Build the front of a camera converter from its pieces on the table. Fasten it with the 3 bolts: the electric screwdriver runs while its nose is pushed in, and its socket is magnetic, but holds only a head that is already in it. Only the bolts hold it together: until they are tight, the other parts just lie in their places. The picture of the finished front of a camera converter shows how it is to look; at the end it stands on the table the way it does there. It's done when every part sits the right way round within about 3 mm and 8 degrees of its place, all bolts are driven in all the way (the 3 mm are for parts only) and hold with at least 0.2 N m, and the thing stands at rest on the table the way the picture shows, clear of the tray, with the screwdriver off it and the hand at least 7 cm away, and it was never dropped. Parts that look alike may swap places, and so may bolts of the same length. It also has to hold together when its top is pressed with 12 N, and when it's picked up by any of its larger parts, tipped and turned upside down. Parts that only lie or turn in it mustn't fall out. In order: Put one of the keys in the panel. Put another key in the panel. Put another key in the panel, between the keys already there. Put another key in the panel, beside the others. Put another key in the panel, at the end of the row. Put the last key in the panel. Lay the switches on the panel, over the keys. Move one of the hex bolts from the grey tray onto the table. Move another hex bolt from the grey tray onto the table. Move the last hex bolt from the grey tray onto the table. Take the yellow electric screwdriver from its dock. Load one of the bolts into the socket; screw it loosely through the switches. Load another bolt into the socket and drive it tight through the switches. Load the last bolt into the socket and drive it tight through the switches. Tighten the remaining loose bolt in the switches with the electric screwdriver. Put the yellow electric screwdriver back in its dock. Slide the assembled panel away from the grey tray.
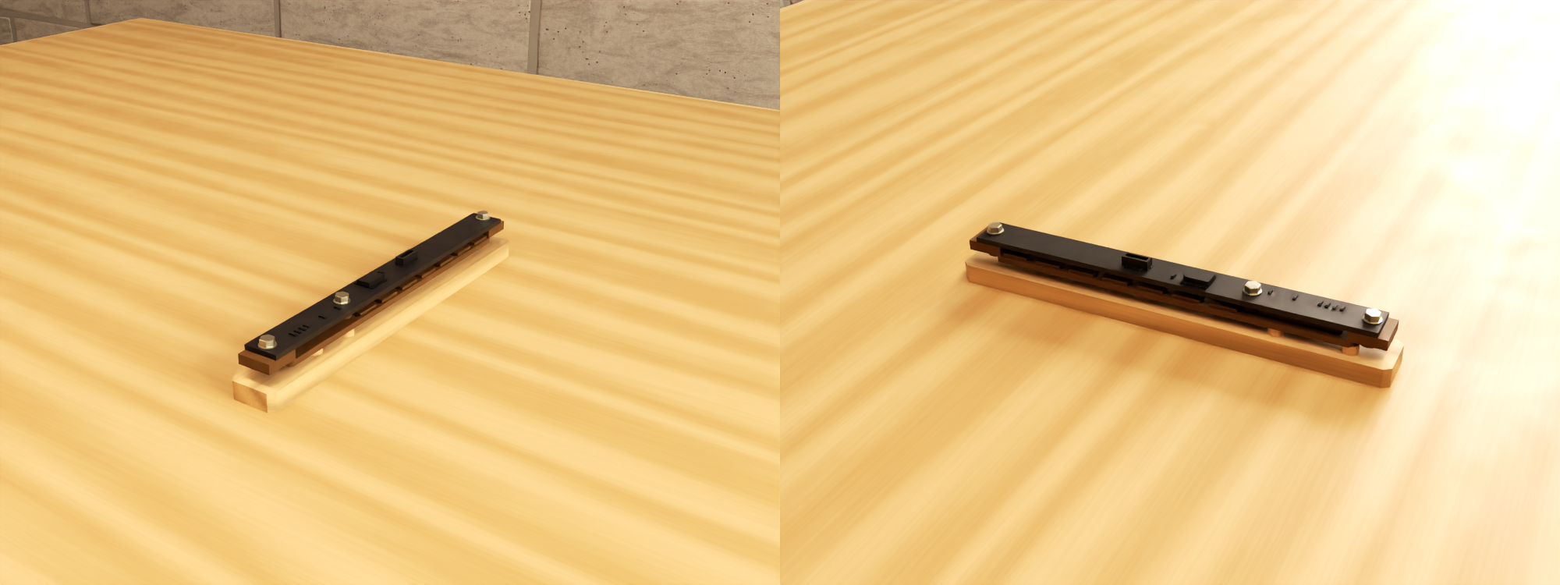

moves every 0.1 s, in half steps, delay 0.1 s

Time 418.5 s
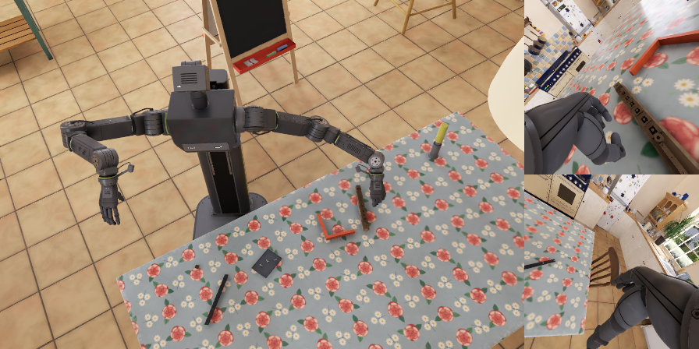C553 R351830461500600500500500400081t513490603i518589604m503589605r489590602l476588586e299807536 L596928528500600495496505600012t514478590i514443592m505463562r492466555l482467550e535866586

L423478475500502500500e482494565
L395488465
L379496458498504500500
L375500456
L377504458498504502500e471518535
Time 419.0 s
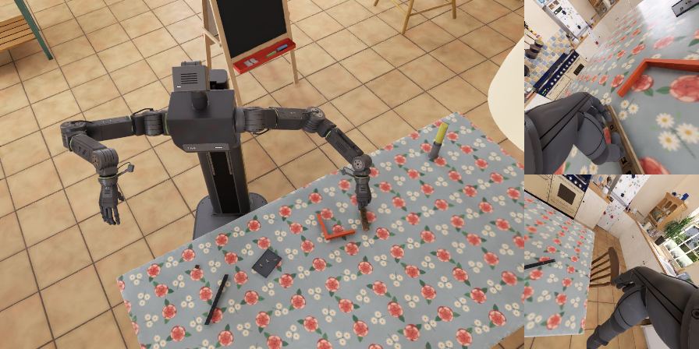C553 R351829461500600500500500400081t513490603i518589604m503589605r489590602l476588586e299807536 L577925521501600496497504600012t514478590i514443592m505463562r492466555l482467550e531865599

L379504458
L379504456
L379502454498502502500
L379500454498504502500
L379498454
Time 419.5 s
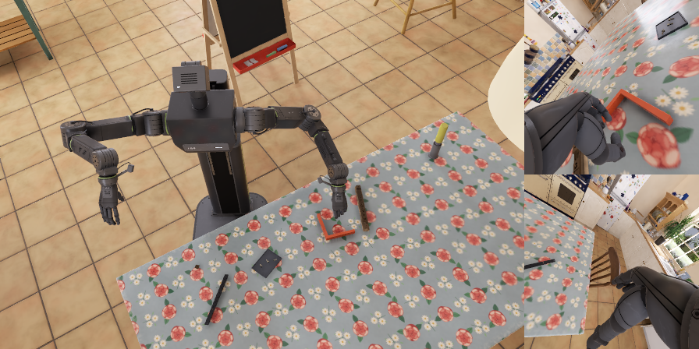C553 R351830461500600500500500400081t513490603i518589604m503589605r489590602l476588586e299807536 L553926512501600496499505600012t514478590i514443592m505463562r492466555l482467550e527868604

L379496456
L379496456500502502500
L381496454500504502500
L381498454
L379498454
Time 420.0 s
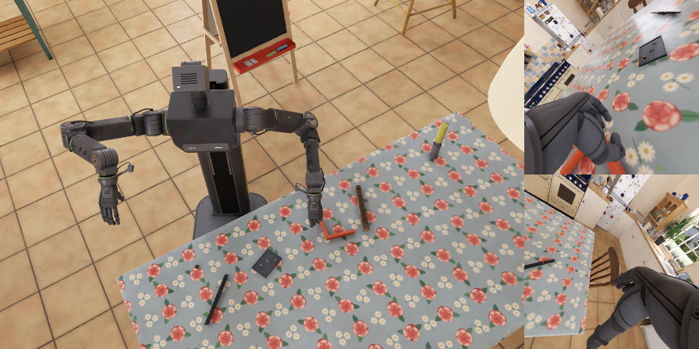C553 R351830462500600500500500400081t513490603i518589604m503589605r489590602l476588586e299807536 L524926501500600496501504600012t514478590i514443592m505463562r492466555l482467550e524875601

L379498454498502500500
L379500454498504500500
L379500454
L379500456
L381500456500502502500
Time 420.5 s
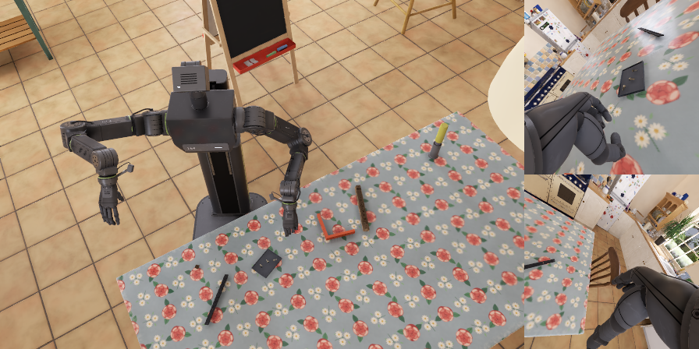C553 R351830461500600500500500400081t513490603i518589604m503589605r489590602l476588586e299807536 L497926491501600495503505600012t514478590i514443592m505463562r492466555l482467550e516888590

L383498456500504502500
L383498456
L381498456
L379498456498502500500
L381498456498504500500
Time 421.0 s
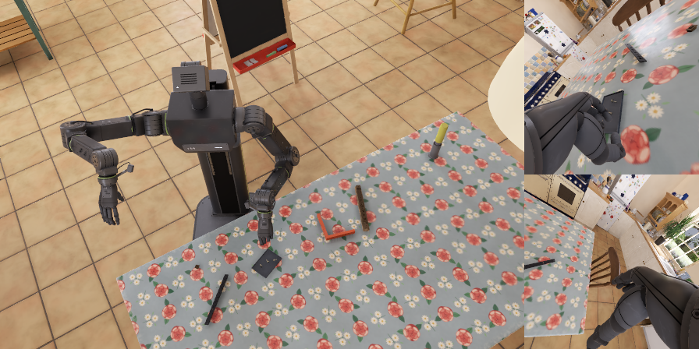C553 R351830461500600500500500400081t513490603i518589604m503589605r489590602l476588586e299807536 L471926481500600495504505600012t514478590i514443592m505463562r492466555l482467550e502900575

L383496456
L383496456500504502500
L383496458e430508428
L381498458e455496416
L383500456498502502500e471484407
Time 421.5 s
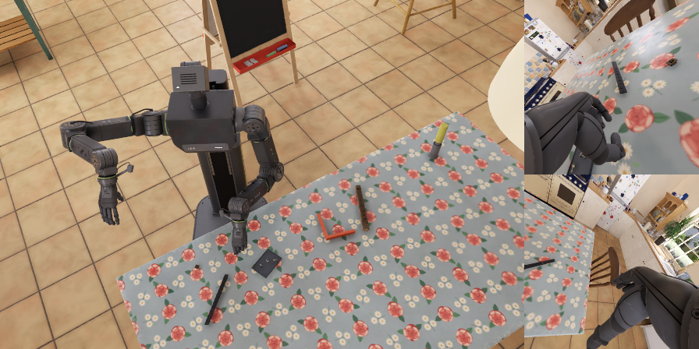C553 R350830461500600500500500400081t513490603i518589604m503589605r489590602l476588586e299807536 L444926471500600495506505600012t514478590i514443592m505463562r492466555l482467550e484906560

L387502456498504502500
L389502458
L389502460
L397500467500502502500e424482447
L417500473
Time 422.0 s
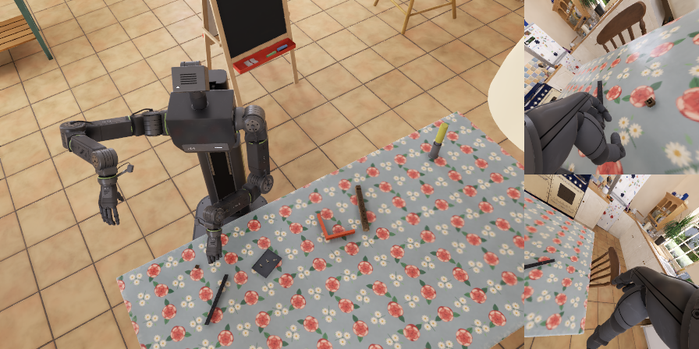C553 R350830461500600500500500400081t513490603i518589604m503589605r489590602l476588586e299807536 L418926461500600495508505600012t514478590i514443592m505463562r492466555l482467550e471903543

L445498480
L468498489e481488477
L480498495
L486500496e503490478
L486500498500502500500
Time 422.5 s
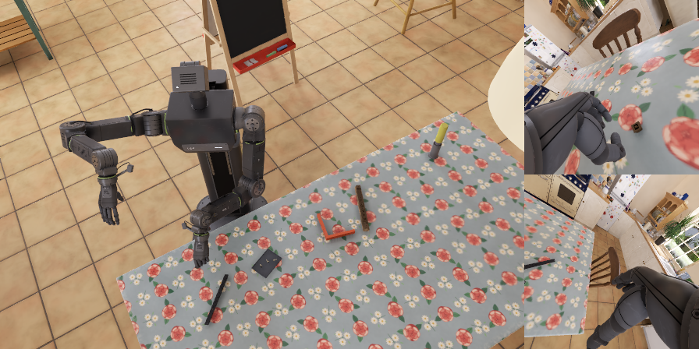C553 R350830461500600500500500400081t513490603i518589604m503589605r489590602l476588586e299807536 L407926458500600495509505599012t514478590i514443592m505463562r492466555l482467550e462900536

L486500496
L488498498
hold
hold
hold
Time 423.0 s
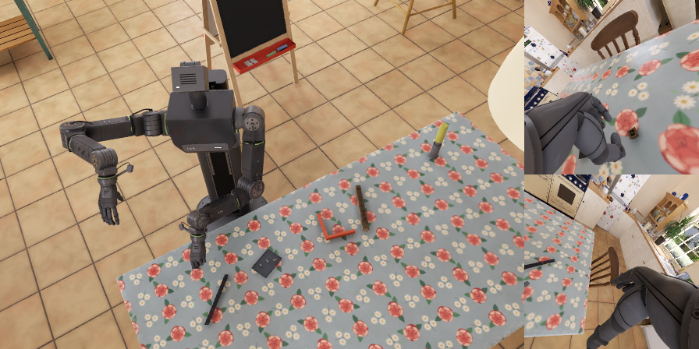C553 R350830461500600500500500400081t513490603i518589604m503589605r489590602l476588586e299807536 L404926457500600495510505599012t514478590i514443592m505463562r492466555l482467550e461898533

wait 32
L500510502500504500500
L494526502500510500500
L492542502502516500500
L490550502502520502500
L492546502502516502500
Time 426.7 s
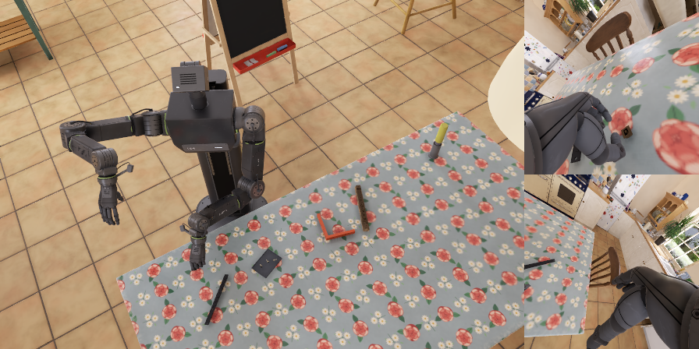C553 R350830461500600500500500400081t513490603i518589604m503589605r489590602l476588586e299807536 L403931457500600496516504599012t514478590i514443592m505463562r492466555l482467550e462899534

L498538502
L500528502
L502524504
L500516504
hold
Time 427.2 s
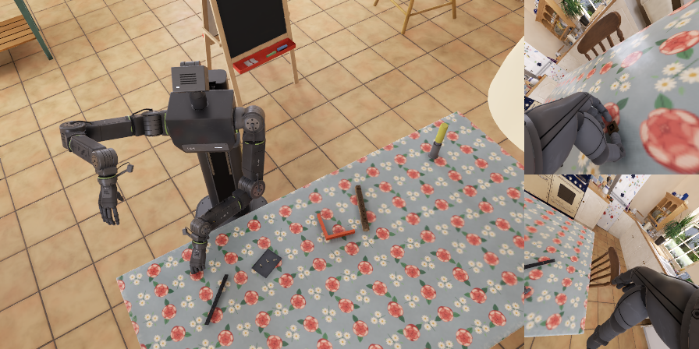C553 R350830461500600500500500400081t513490603i518589604m503589605r489590602l476588586e299807536 L402939457499600496521504598012t514478590i514443592m505463562r492466555l482467550e462899534

L502504502t500500501
hold
hold
hold
Lt500501501
hold
Lt500501502
hold
Li500501501
Lt501501502
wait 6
Lt501502501
hold
L504508500
Lt501498501i501504500
L504508500t501496500i501505500
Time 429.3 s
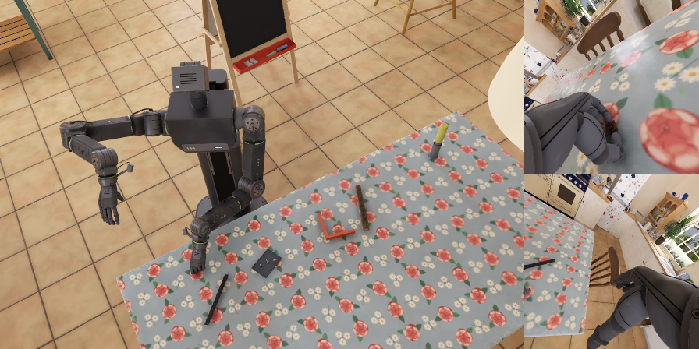C553 R350830462500600500500500400081t513490603i518589604m503589605r489590602l476588586e299807536 L402939457499600496521504598012t514478590i514444592m505463562r492466555l482467550e462899534

Lt500495500
Li500505500
Li500505501
Lt500498501
Lt500501500i499500500
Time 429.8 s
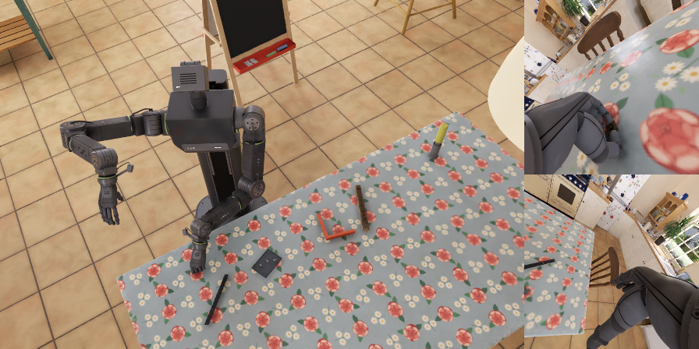C553 R350830462500600500500500400081t513490603i518589604m503589605r489590602l476588586e299807536 L402939456499600496521504598006t514475590i515450591m505463562r492466555l482467550e462899534

Lt500498499i500502498m500500499r500500499l500500499
Lt501497499i501503498m500500497r500500497l500500498
hold
Lt501497500i501504499m500500497l501500498
Lm500500497r500500498l501499498
